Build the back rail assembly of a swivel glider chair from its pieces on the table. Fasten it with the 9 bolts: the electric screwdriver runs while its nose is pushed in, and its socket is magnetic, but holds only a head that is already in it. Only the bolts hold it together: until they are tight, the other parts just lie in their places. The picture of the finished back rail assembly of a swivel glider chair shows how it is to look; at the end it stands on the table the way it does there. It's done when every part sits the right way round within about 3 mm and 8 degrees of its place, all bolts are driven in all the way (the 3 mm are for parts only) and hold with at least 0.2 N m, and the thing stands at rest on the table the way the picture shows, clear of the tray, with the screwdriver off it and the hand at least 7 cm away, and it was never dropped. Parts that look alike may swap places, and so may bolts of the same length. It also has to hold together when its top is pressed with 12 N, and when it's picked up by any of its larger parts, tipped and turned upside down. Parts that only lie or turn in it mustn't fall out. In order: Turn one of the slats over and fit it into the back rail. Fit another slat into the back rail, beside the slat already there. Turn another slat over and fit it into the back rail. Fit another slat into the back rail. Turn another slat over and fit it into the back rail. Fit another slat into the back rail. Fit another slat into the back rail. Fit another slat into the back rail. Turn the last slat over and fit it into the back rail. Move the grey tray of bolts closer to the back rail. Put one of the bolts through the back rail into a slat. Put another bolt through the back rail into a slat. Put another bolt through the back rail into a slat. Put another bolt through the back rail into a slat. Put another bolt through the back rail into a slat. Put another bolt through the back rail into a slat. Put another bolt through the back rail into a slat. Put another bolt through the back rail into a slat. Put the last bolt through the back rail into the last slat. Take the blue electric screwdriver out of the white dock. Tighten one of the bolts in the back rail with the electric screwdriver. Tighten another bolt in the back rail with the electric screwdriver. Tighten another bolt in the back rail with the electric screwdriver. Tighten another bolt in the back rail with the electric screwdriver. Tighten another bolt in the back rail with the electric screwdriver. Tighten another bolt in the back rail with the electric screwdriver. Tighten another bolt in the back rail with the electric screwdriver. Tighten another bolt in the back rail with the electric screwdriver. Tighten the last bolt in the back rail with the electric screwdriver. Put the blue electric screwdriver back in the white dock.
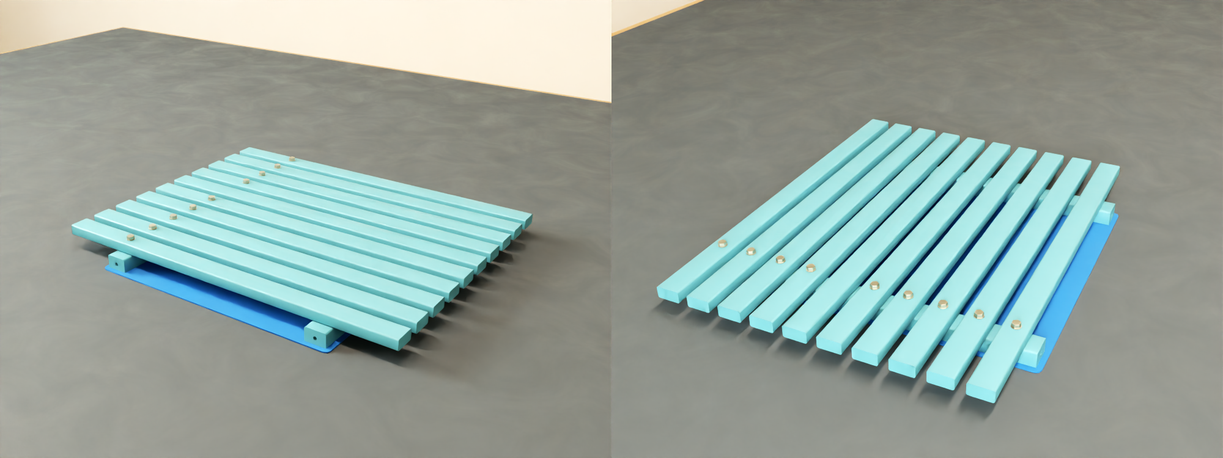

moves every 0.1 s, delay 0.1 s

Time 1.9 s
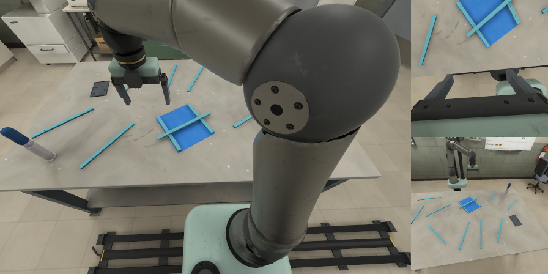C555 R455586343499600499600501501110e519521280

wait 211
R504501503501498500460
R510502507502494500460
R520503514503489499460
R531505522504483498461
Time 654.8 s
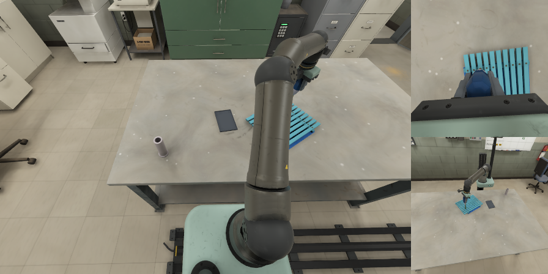C555 R616629417521597513550501413033e544562341

R500504500
hold
R500504500
R500505500
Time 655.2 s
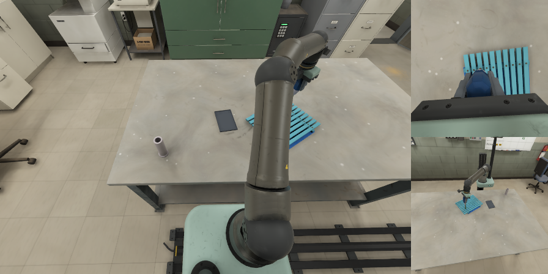C555 R616629417521597513550501413033e544562341

hold
hold
hold
hold
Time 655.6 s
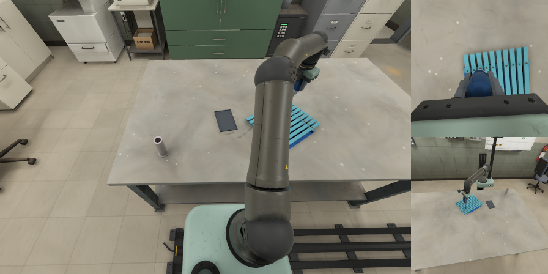C555 R616629417521597513550501413033e544562341

hold
hold
R501504500
hold
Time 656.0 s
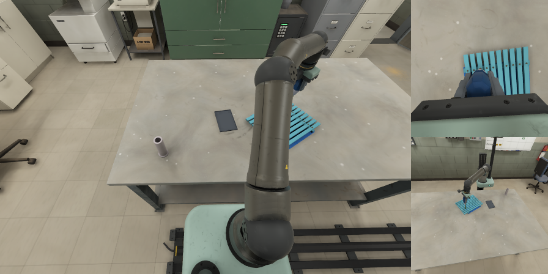C555 R616629417521597513550501413033e544562341

hold
R500505500
hold
hold
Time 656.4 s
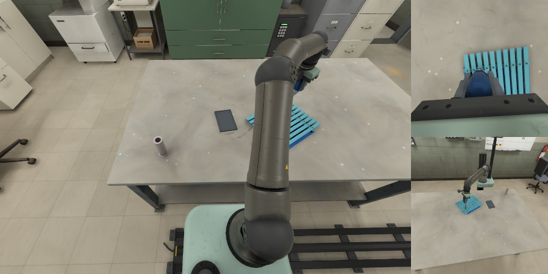C555 R616630417521597513550501413033e544562341

hold
hold
hold
hold
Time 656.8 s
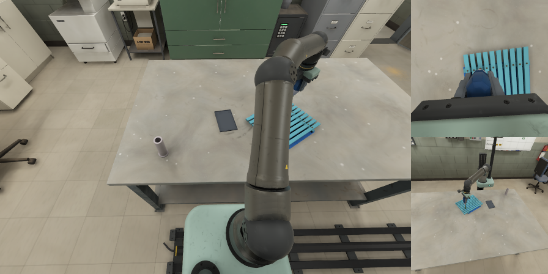C555 R616630417521597513550501413033e544562341

hold
hold
hold
hold
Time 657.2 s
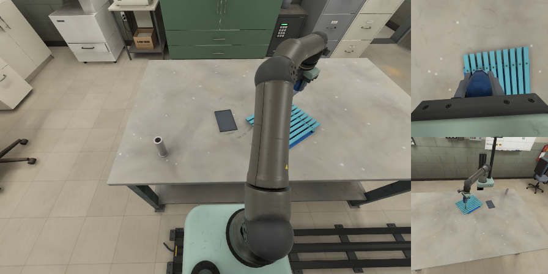C555 R616630417521597513550501413033e544562341

R500504500
hold
hold
hold
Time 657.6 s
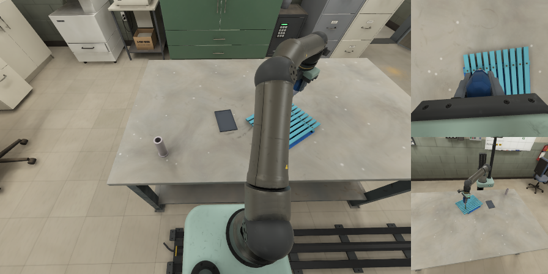C555 R616630417521597513550501413033e544562342

hold
hold
hold
hold
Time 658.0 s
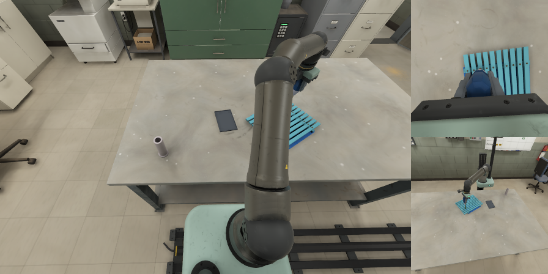C555 R616630417521597513550501413033e544562341

hold
hold
hold
hold
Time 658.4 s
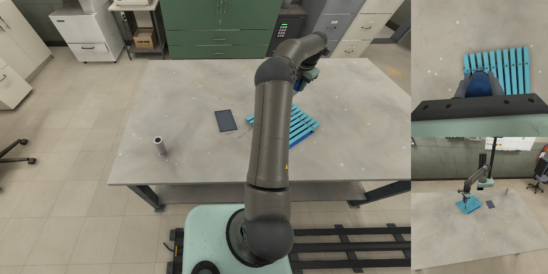C555 R616630417521597513550501413033e544562341

R500501500
R500498500
R500492501
R499486502e501501501
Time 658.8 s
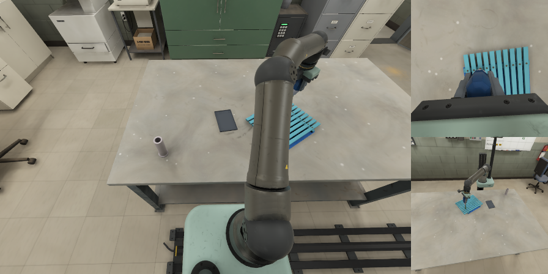C555 R616629417521597513550501413033e544562341

R497483507
R495488512
R495492512
R496495510
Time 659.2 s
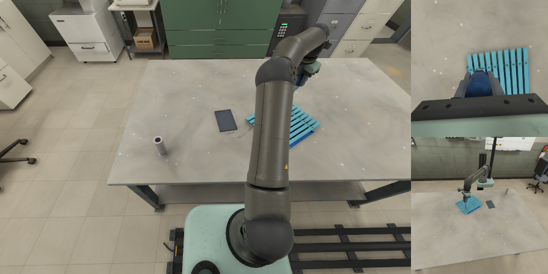C555 R615624420521597513549501413033e545564342

R497497506
R499499502
hold
R500500500
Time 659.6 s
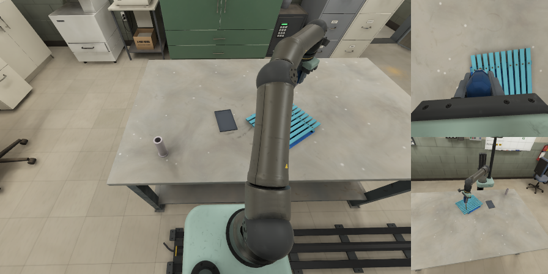C555 R613623423521597513550501413033e546565343

hold
hold
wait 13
R499500499
R497503498
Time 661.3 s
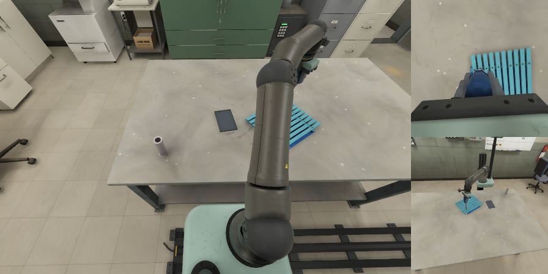C555 R613623423521597513550501413033e546565343

R496504498
R497505499
R499504499
R501503500
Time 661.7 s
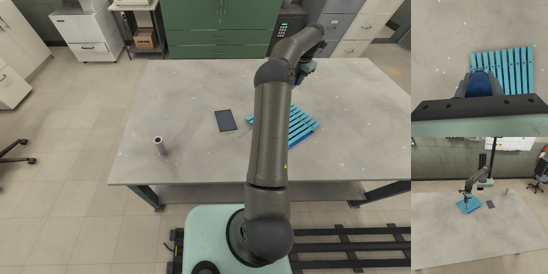C555 R612625422521597513550501413033e544565343

R501501500
R500501500
hold
R500501500
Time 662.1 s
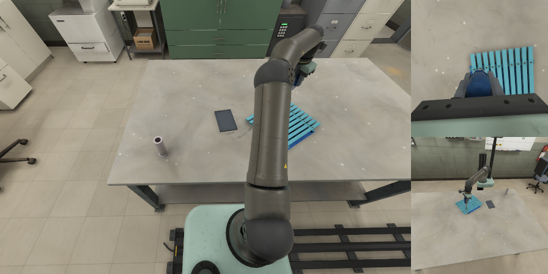C555 R612626423521597513550501413033e544565343

hold
R500500499
R499500499
hold
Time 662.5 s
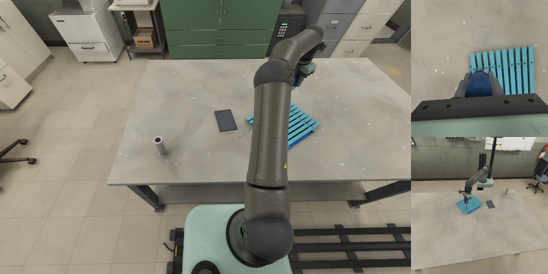C555 R612627422521597513550501413033e544565343

R500501500
R500503500
R500504500
R500504500
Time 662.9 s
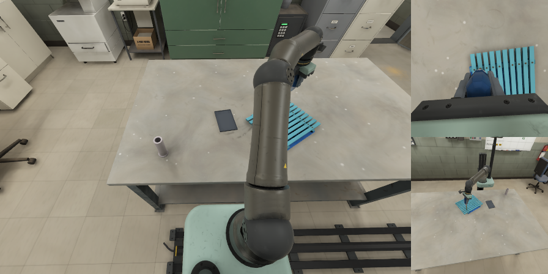C555 R612628423521597513550501413033e544565343

R500505500
hold
hold
hold
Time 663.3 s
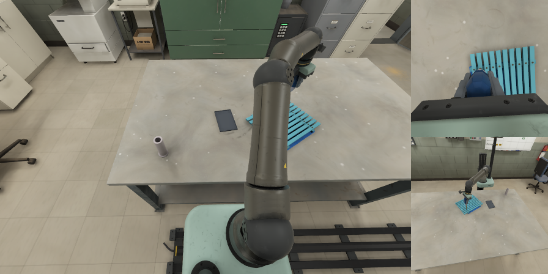C555 R612628423521597513550501413033e544565343

hold
hold
hold
hold
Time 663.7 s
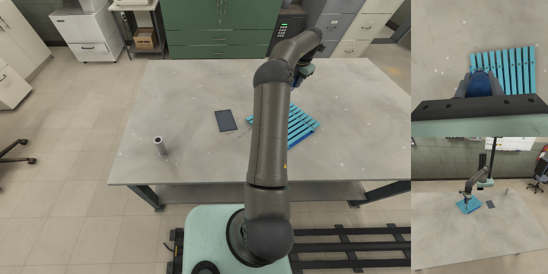C555 R612628423521597513550501413033e544565343

hold
hold
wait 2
R500504500
R500505500
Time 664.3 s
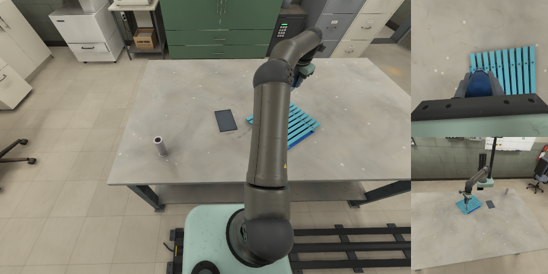C555 R612628423521597513550501413033e544565343

hold
R500505500
hold
hold
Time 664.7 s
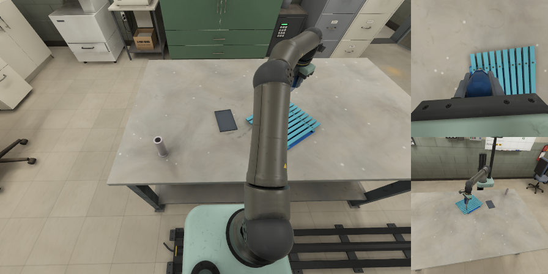C555 R612629423521597513550501413033e544566343

hold
hold
hold
hold
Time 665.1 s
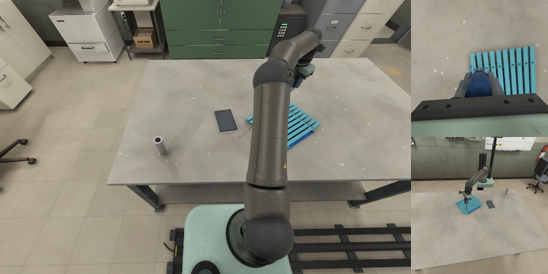C555 R612629423521597513550501413033e544566343

hold
hold
hold
hold
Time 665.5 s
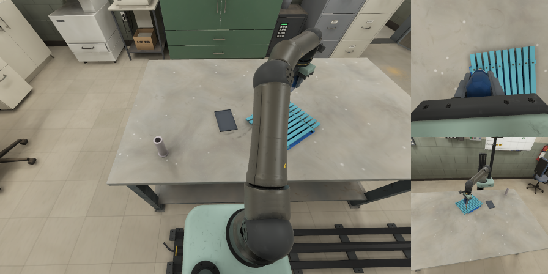C555 R612629423521597513550501413033e544566343

R500504501
hold
R500504500
R500504500
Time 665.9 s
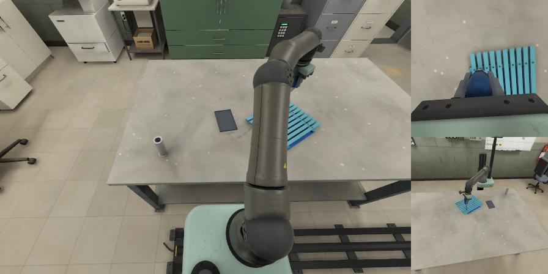C555 R612629423521597513550501413033e544566344

hold
hold
hold
hold
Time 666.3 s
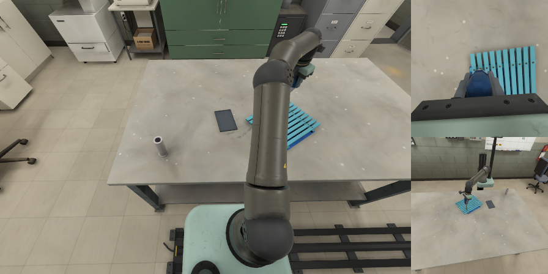C555 R612629423521597513550501413033e544566344

R500504500
hold
R500504500
hold
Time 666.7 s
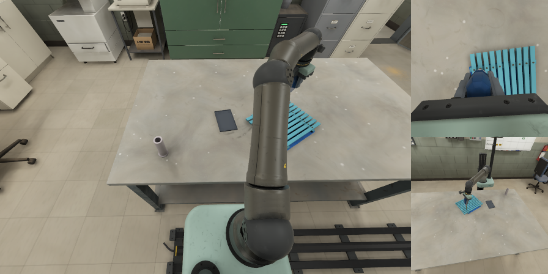C555 R612629423521597513550501413033e544566343

hold
R500504500
hold
hold
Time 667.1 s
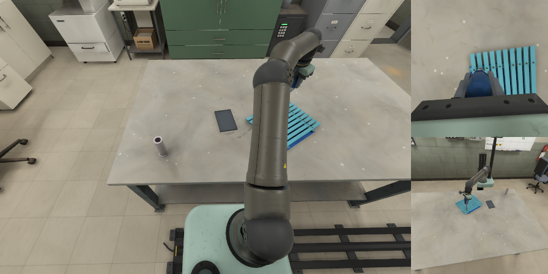C555 R612629423521597513550501413033e544566343

hold
R500504500
hold
hold
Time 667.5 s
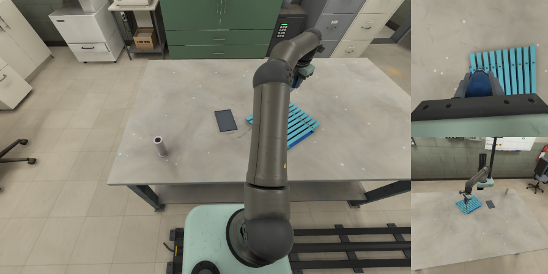C555 R612629423521597513550501413033e544566343

R500504500
hold
hold
R500504500
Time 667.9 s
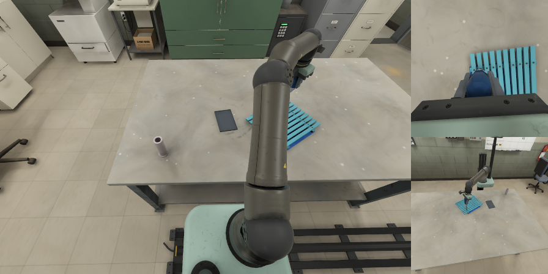C555 R612629423521597513550501413033e544566344

hold
hold
R500504500
hold
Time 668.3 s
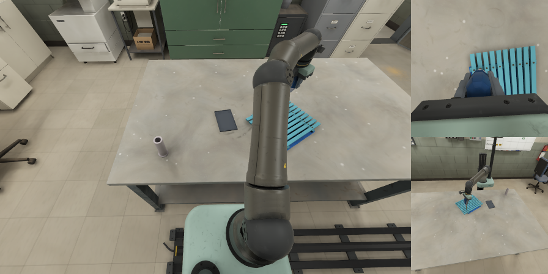C555 R612630423521597513550501413033e544566344

hold
hold
hold
hold
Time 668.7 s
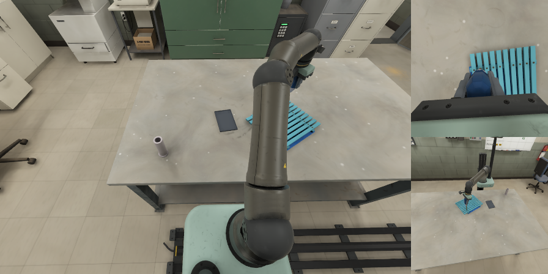C555 R612630423521597513550501413033e544566344

R500504500
hold
hold
hold
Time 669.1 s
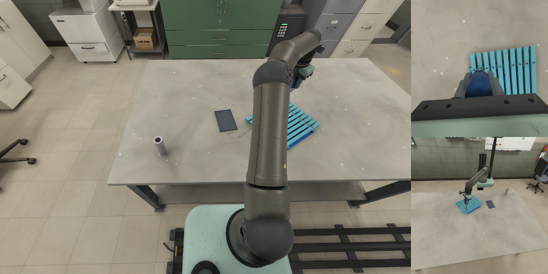C555 R612630423521597513550501413033e544566344

hold
R500503500
R500500500
R500496501
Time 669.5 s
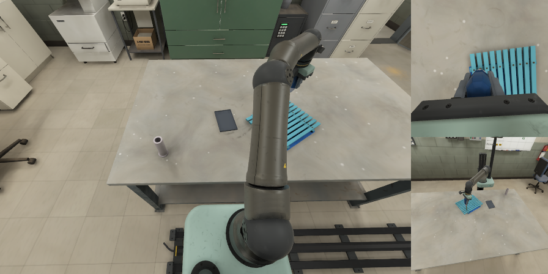C555 R612630423521597513550501413033e544566344

R500490501
R499484503
R496483508
R494489512
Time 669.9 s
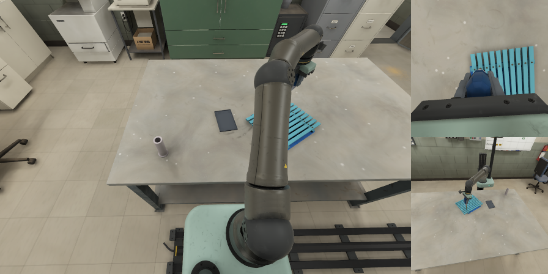C555 R612626423521597513550501413033e545566343

R494494513
R496497510
hold
R500499501
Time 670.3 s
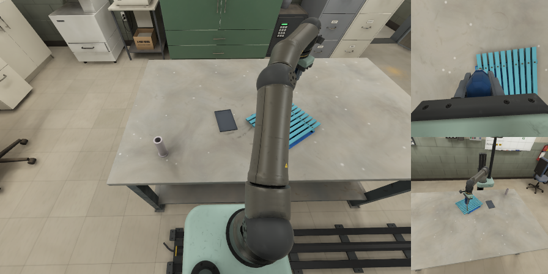C555 R610623428521597513549501413033e548569345

hold
hold
hold
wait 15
R498501499
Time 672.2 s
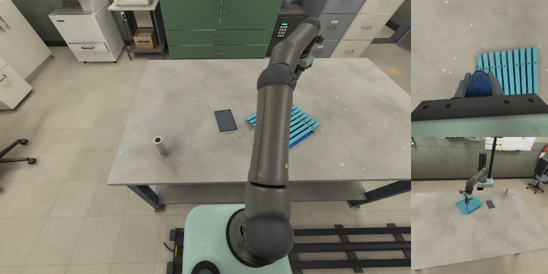C555 R610623429521597513550501413033e548569345

R497503497
R498504497
R500504498
R500504500
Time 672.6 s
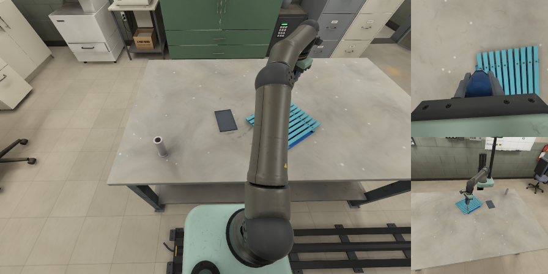C555 R609625428521597513550501413033e546568344

R499503500
hold
R500501499
hold
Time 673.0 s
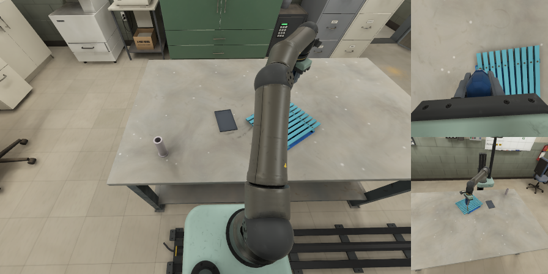C555 R609626428521597513550501413033e546569345

R499500500
R499500500
R500501499
hold
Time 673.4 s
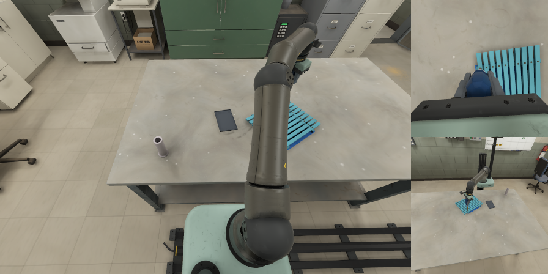C555 R609627428521597513550501413033e546569345

hold
R500500500
R499500501
R499501501
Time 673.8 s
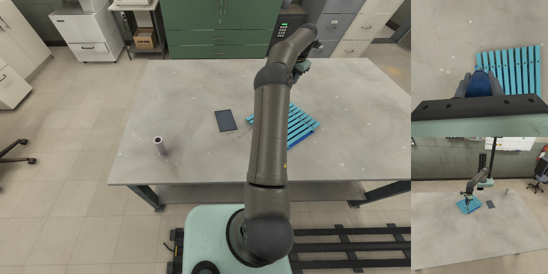C555 R609627428521597513550501413033e546569345

R500502501
R500503500
R500504500
R500504500
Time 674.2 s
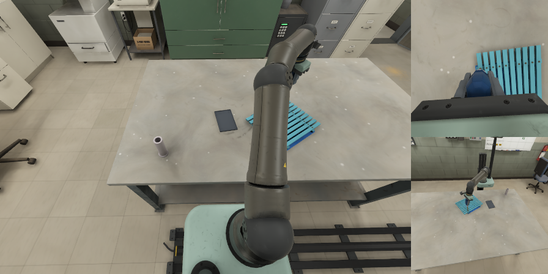C555 R609628428521597513550501413033e546569345

hold
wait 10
R500504500
R500505500
hold
